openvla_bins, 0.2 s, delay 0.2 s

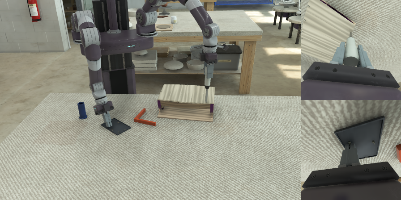R -227 135 1533, 28 95 15, 79 -31 53, 2. L 296 -132 1434, 4 88 47, 15 46 -88, 34. Base. Camera 841, -4 -88 -46

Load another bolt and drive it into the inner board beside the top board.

128 128 128 128 128 128 8 128 130 129 128 128 128 65 128 128 128
